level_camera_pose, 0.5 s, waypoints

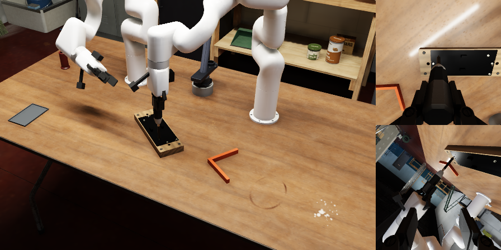R -315 828 1460, 74 33 -59, 30 63 72, 60. L -110 838 1309, -5 100 -3, -43 1 90, 30. Camera 1049, 0 58 81, 100 0 0
R421707615574533441530563572060 L472710577495600497457501590030

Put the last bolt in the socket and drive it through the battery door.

R421705617576523439561509579060 L472709577495600497457500590000
